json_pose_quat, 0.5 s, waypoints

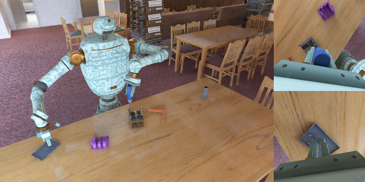R 398 -562 48, 0 0 -100, 100 3 0, 13. L 429 3 241, 12 -32 -94, -94 -35 0, 32. Base. Camera 1409 -492 930, -74 42 -52, 50 86 -2
{"right": {"position": [0.398, -0.562, 0.048], "rotation": [0.002, 0.697, 0.717, 0.000], "gripper": 0.013}, "left": {"position": [0.429, 0.003, 0.241], "rotation": [0.099, 0.809, -0.562, 0.143], "gripper": 0.032}, "base": [0.000, 0.000, 0.000]}

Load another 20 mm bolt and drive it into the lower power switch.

{"right": {"position": [0.398, -0.562, 0.047]}, "left": {"position": [0.428, 0.003, 0.243], "rotation": [0.099, 0.809, -0.562, 0.141], "gripper": 0.000}}
